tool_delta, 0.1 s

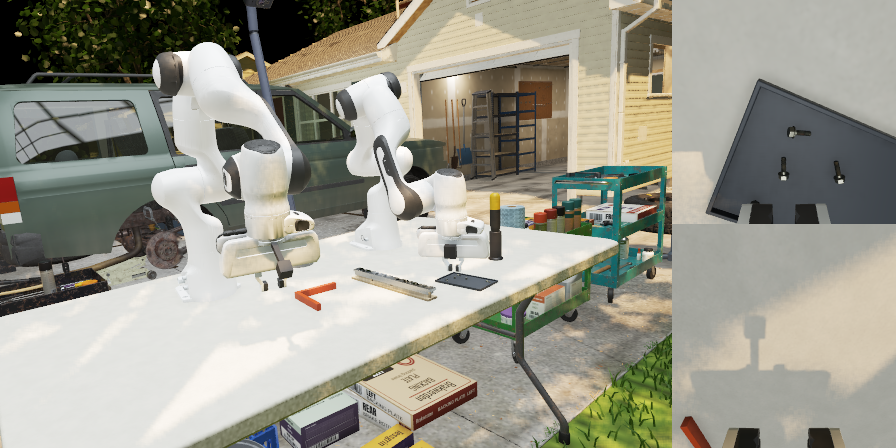R -151 287 922, -5 99 12, -92 1 -39, 24. L 315 405 1329, 4 100 8, 92 0 -40, 11. Camera 447, -1 19 98, 100 8 0

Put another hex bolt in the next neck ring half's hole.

R500500500 L500500504
